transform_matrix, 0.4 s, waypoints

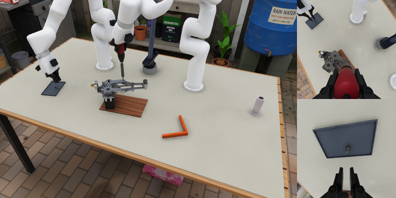R 412 -456 84, 3 31 -95, -99 -9 -6, 15. L 343 -26 342, -18 -32 -93, -87 49 0, 37. Camera 1285 499 881, -72 -28 -64, -37 93 0
right matrix: 0.102 -0.994 0.025 0.412 -0.948 -0.090 0.305 -0.456 -0.301 -0.055 -0.952 0.084; gripper: 0.015
left matrix: -0.460 -0.869 -0.182 0.343 -0.808 0.495 -0.319 -0.026 0.368 0.001 -0.930 0.342; gripper: 0.037

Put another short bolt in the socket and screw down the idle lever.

right matrix: -0.084 -0.996 0.021 0.416 -0.961 0.086 0.264 -0.469 -0.265 0.002 -0.964 0.075
left matrix: -0.460 -0.869 -0.183 0.343 -0.808 0.495 -0.320 -0.026 0.368 0.001 -0.930 0.343; gripper: 0.028
